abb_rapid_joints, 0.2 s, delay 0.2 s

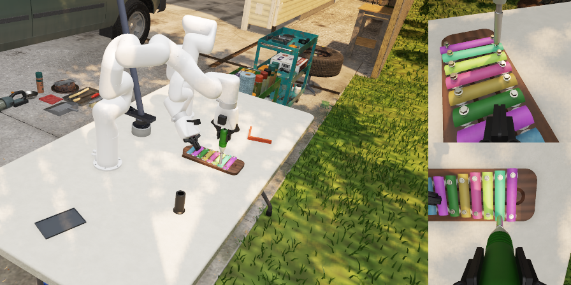R joints 3 9 29 115 0 56 -60, 488 -59 189, 0 8 -100, 100 4 0, 35. L joints 40 11 24 152 -122 48 159, 331 -3 49, 78 -26 -56, -31 -95 1, 0. Camera 1058 -1475 1010, -35 80 -49, 88 46 12
T_ROB_R: MoveAbsJ [2.8,9.0,29.4,114.5,-0.4,55.8,-60.1], vmax, fine, tool0;
T_ROB_R: g_MoveTo 35.5;
T_ROB_L: MoveAbsJ [40.3,10.9,23.9,151.7,-121.7,47.7,158.7], vmax, fine, tool0;
T_ROB_L: g_MoveTo 0.0;

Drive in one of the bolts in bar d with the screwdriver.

T_ROB_R: MoveAbsJ [0.2,7.0,29.1,118.5,5.8,52.0,-66.7], vmax, fine, tool0;
T_ROB_R: g_MoveTo 25.6;
T_ROB_L: MoveAbsJ [40.2,11.5,23.7,151.8,-121.9,47.6,158.7], vmax, fine, tool0;
T_ROB_L: g_MoveTo 0.7;
